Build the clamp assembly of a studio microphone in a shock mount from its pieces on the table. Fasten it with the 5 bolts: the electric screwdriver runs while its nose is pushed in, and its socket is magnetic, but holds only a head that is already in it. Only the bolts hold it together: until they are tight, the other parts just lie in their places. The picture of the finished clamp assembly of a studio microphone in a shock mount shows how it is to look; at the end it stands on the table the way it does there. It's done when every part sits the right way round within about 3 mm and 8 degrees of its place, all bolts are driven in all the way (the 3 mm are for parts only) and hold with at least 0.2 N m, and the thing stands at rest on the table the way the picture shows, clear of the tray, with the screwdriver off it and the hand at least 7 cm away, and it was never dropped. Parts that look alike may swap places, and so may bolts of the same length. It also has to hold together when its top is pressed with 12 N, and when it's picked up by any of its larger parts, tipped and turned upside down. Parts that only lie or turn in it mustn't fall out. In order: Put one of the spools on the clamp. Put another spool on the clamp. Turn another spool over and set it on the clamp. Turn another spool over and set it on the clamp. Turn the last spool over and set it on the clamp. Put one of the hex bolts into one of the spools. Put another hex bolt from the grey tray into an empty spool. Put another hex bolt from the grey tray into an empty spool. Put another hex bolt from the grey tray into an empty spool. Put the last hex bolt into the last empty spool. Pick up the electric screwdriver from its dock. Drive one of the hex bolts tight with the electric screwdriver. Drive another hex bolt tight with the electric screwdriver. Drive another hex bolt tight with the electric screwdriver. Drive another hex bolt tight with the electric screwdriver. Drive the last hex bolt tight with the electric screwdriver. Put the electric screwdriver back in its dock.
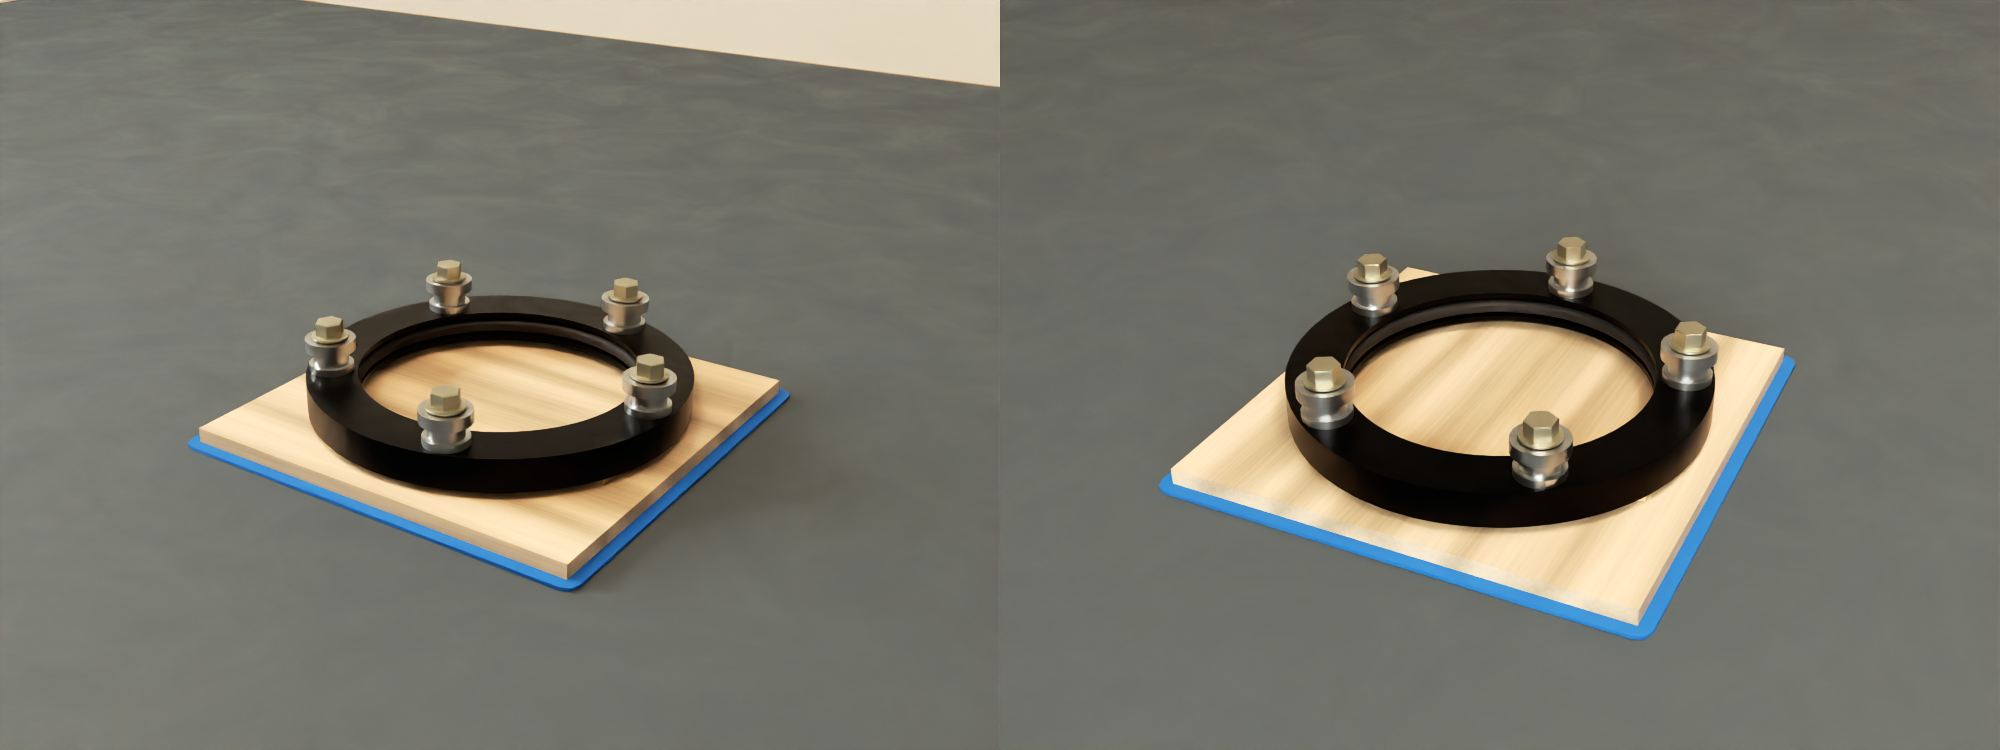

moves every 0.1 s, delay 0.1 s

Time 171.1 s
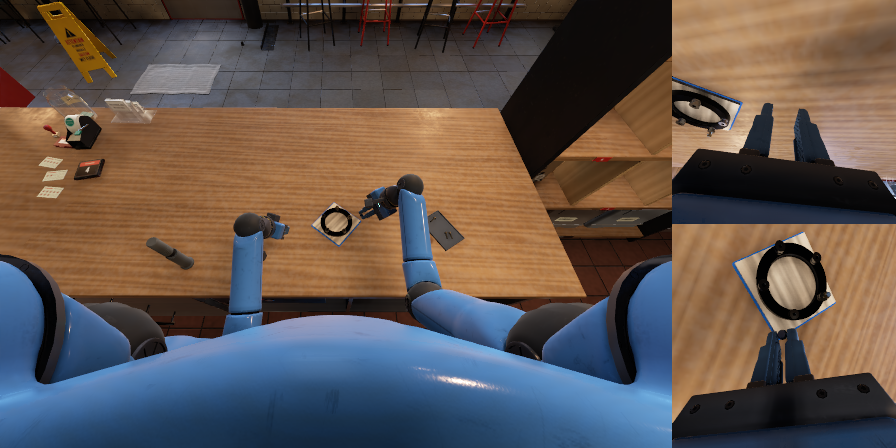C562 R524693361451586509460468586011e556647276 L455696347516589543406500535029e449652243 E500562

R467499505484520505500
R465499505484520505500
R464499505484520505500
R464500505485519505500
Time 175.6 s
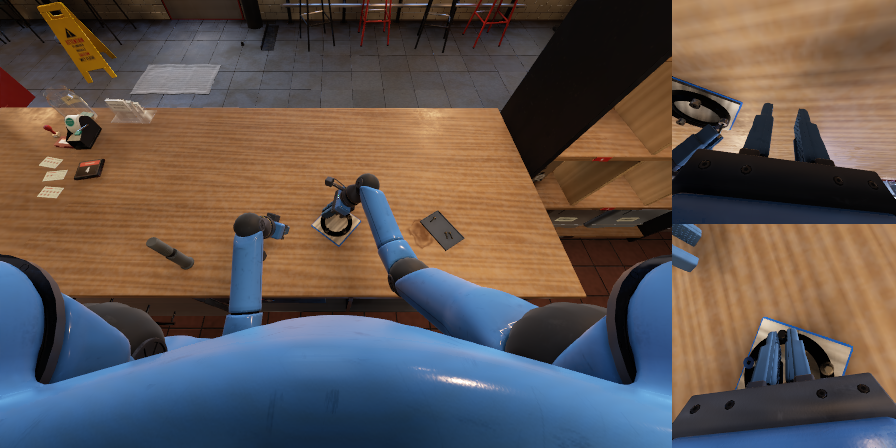C562 R492701365440580503517509598011e546641287 L455696347516589543406500535029e449652243 E500562

R500501500
hold
R500501500
hold
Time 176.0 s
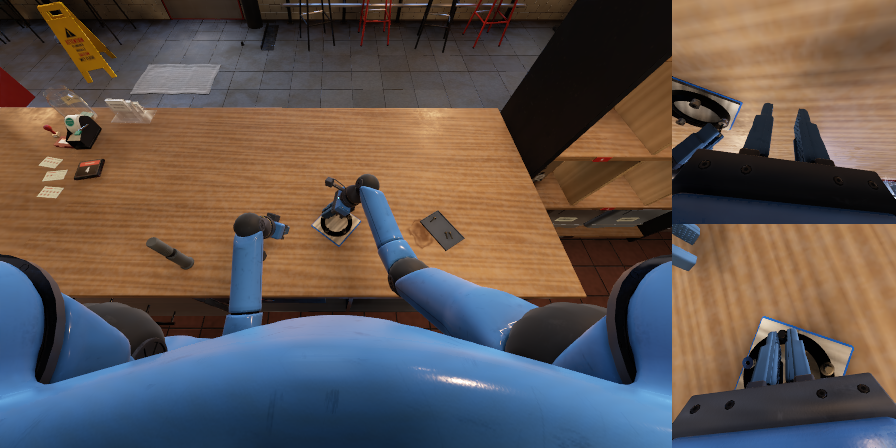C562 R492701366440580503517509598011e546641287 L455696347516589543406500535029e449652243 E500562

R500500500
hold
R500501499
hold
hold
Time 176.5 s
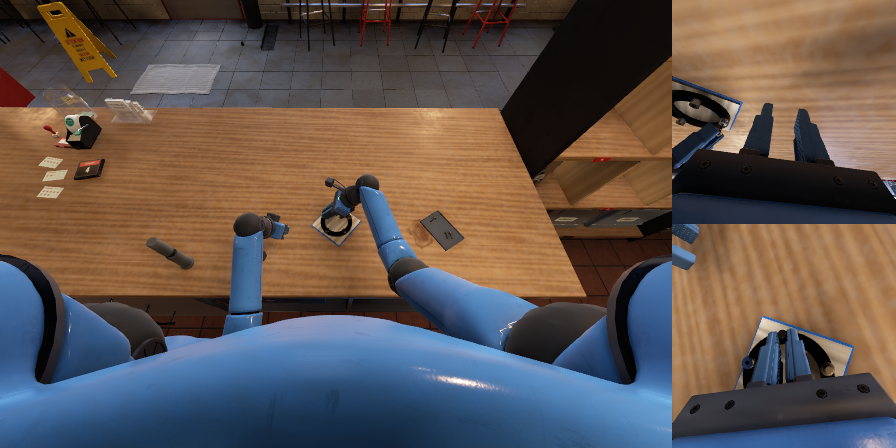C562 R492701365440580503517509598011e546641287 L455696347516589543406500535029e449652243 E500562

R500500500
hold
R500500500
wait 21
R500500500
R500503500
R500505500
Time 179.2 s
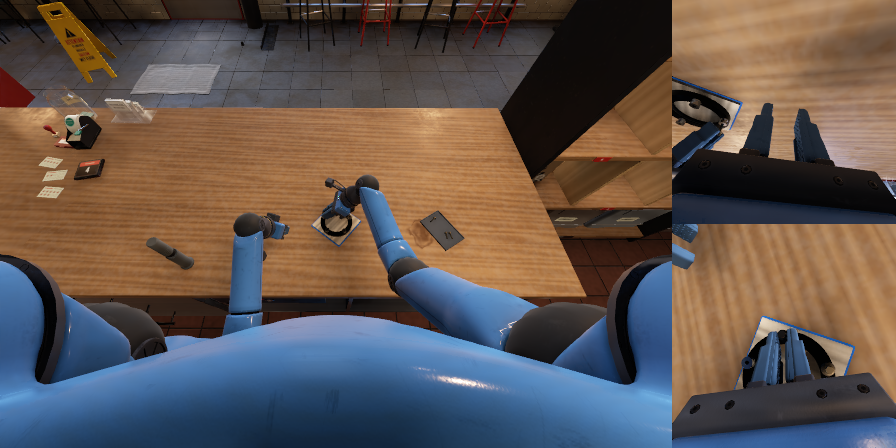C562 R492702365440580503517509598011e546641288 L455696347516589543406500535029e449652243 E500562

R500505500
R500504500
R500503500
hold
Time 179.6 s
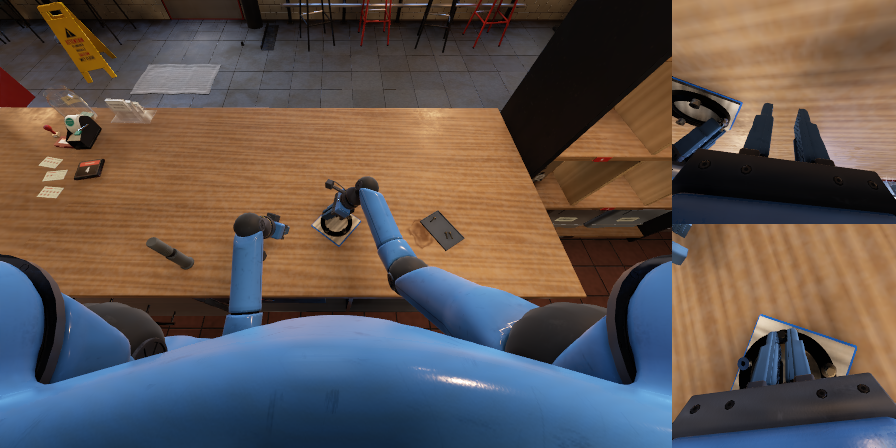C562 R492704366440580503517509598011e546641288 L455696347516589543406500535029e449652243 E500562

R500501500
hold
hold
R500501500
hold
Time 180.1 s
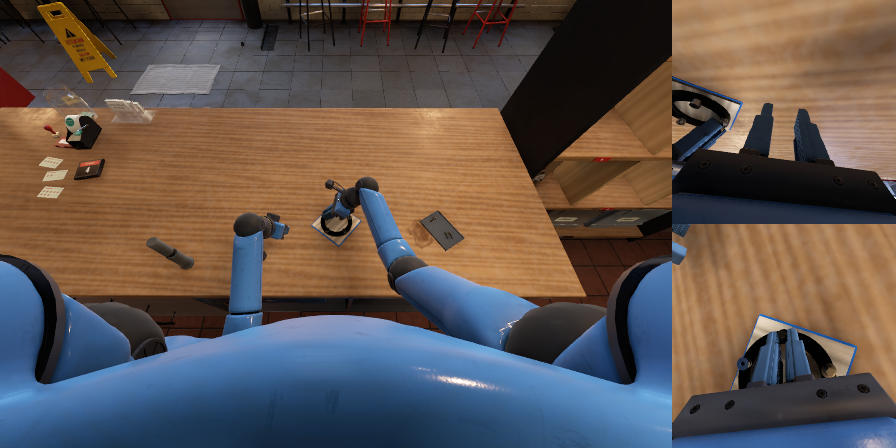C562 R492704366440580503517509598011e546641288 L455696347516589543406500535029e449652243 E500562

hold
hold
hold
hold
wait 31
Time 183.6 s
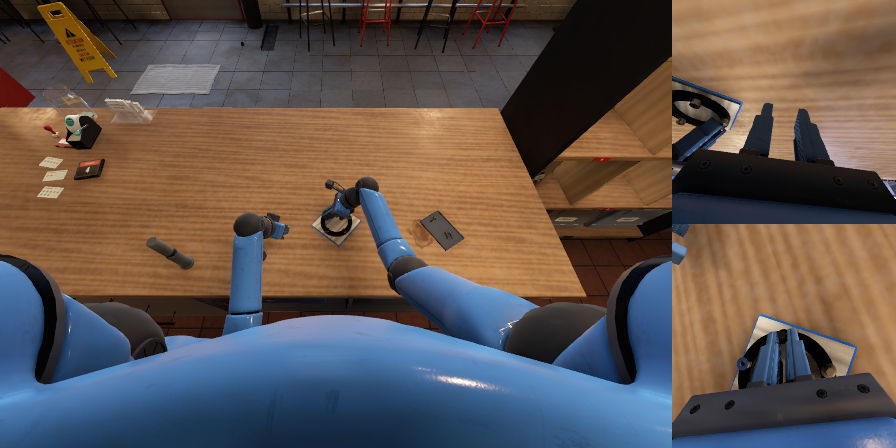C562 R492704366440580503517509598011e546641288 L455696347516589543406500535029e449652243 E500562

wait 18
R500501500500500500514
R500501500500500500508
hold
hold
hold
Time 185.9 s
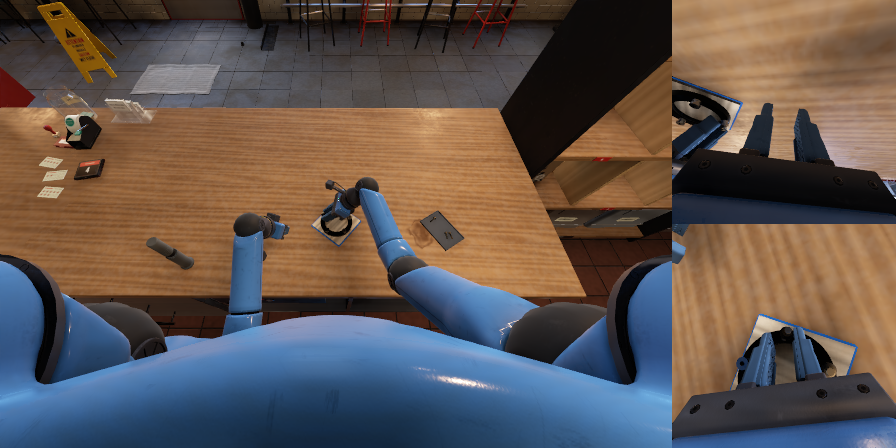C562 R492705366440580503517509598019e546641288 L455696347516589543406500535029e449652243 E500562

hold
hold
R502495500
R505488499501499499500
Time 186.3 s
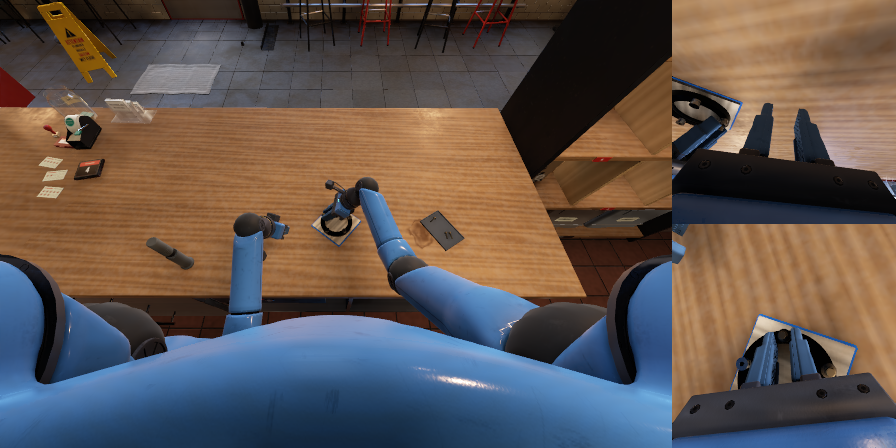C562 R493704366440580503517509598019e546641288 L455696347516589543406500535029e449652243 E500562

R515483499501497498500
R528482499501495497500
R541486500502492496500
R550494500502490495496
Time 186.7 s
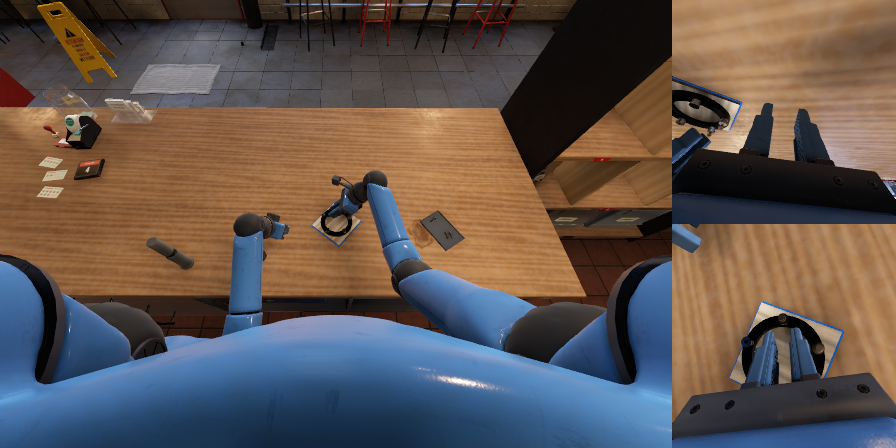C562 R504697365444583501510506599019e550642286 L455696347516589543406500535029e449652243 E500562

R554498499502488494500
R554499499503487493500
R553500499503487492506
R553501500503486492500
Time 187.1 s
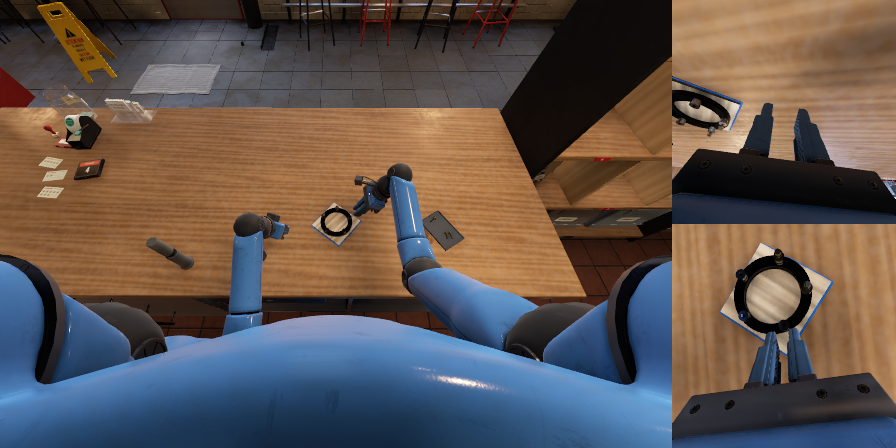C562 R525696365451587496494502600015e555642287 L455696347516589543406500535029e449652243 E500562

R553500499503486492500
R553500499504486492500
R554500499504485492500
R554501499503485492500
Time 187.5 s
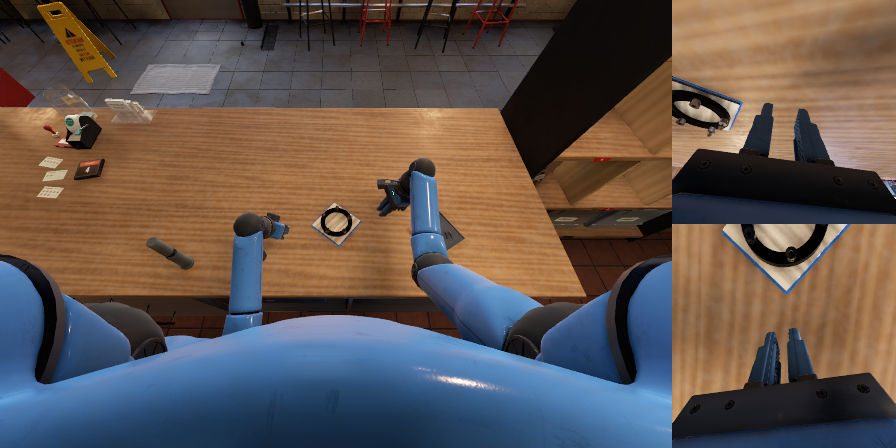C562 R551697364464593491471498596015e562640291 L455696347516589543406500535029e449652243 E500562

R554501499503486491500
R555501499503487492500
R555501499503487492500
R555501500503488493500
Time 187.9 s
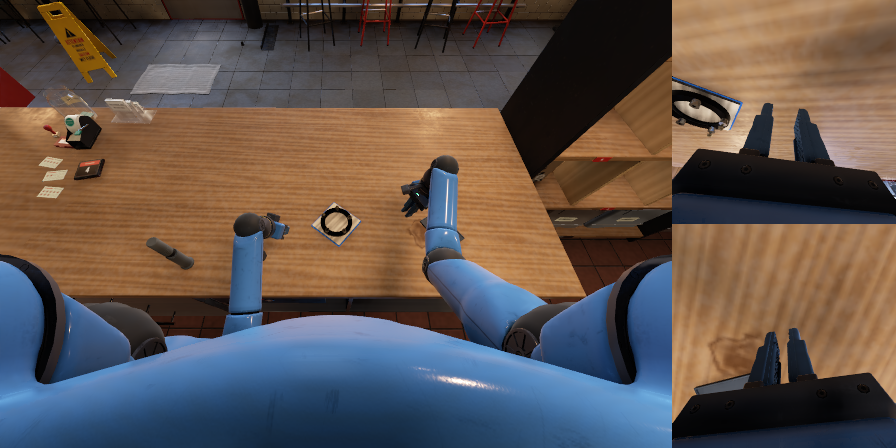C562 R575697364478597490452498588015e569638293 L455696347516589543406500535029e449652243 E500562

R552504499503489494500
R548507500503491494500
R537513500502493495500
R525518500501495496500
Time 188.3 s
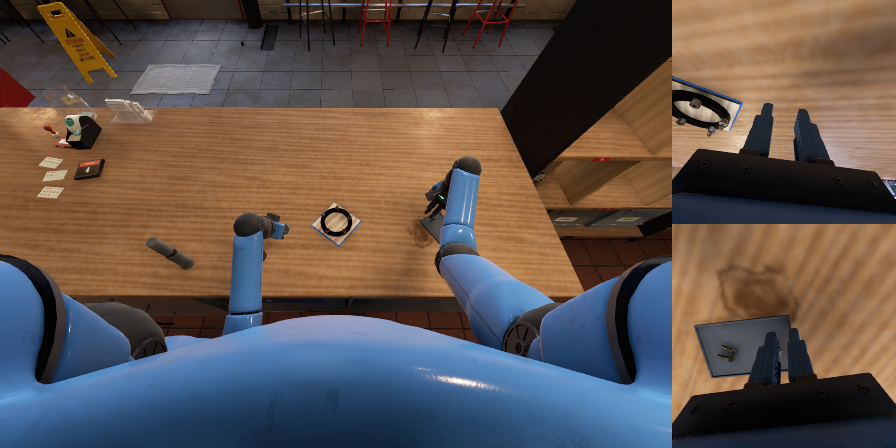C562 R595701364487599491440499580015e575635295 L455696347516589543406500535029e449652243 E500562

R513517500501497497500
R505514500
R501508500
hold
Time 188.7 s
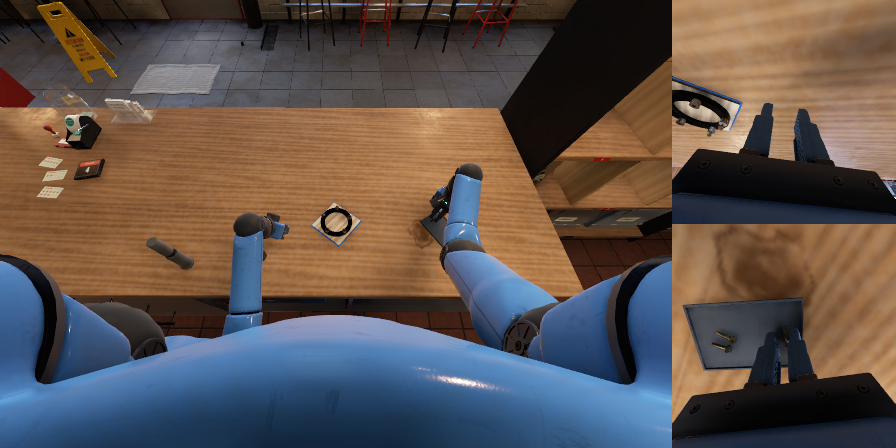C562 R599707364489599491438500578015e577634296 L455696347516589543406500535029e449652243 E500562

hold
hold
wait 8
R500501500
R500503500
